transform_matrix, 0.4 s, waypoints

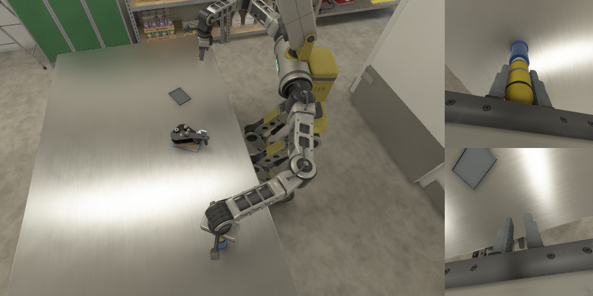R 462 -232 932, 17 2 -98, 13 -99 0, 20. L 335 664 890, -1 -3 -100, 94 -35 0, 31. Base. Camera 321 879 1743, 2 -55 -83, -100 -2 0
right matrix: 0.976 0.134 0.173 0.462 0.132 -0.991 0.025 -0.232 0.175 -0.001 -0.985 0.932; gripper: 0.020
left matrix: 0.347 0.938 -0.011 0.335 0.937 -0.347 -0.029 0.664 -0.031 -0.001 -1.000 0.890; gripper: 0.031
base: 0.000 0.000 0.000

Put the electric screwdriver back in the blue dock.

right matrix: 0.976 0.134 0.172 0.463 0.132 -0.991 0.022 -0.230 0.173 0.001 -0.985 0.932
left matrix: 0.346 0.938 -0.019 0.335 0.938 -0.347 -0.029 0.667 -0.033 -0.008 -0.999 0.882; gripper: 0.050
base: 0.000 0.000 0.001
